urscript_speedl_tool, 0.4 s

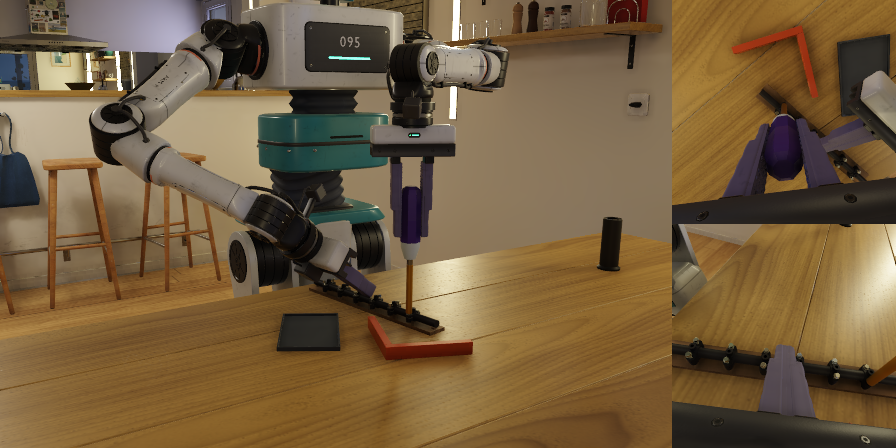R 54 341 1074, 60 60 52, 66 0 -75, 0. L 120 213 986, 0 100 0, -100 0 -2, 31. Base. Camera 379, 0 20 98, 100 0 0

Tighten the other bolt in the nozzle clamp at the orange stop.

speedl(in_tool([0.000, 0.000, 0.000, 0.00, 0.00, 0.00]), a=5) # right
rq_move(255) # right
speedl(in_tool([0.000, 0.000, 0.000, 0.00, 0.00, 0.00]), a=5) # left
rq_move(255) # left
set_base([0.000, 0.000, 0.000])
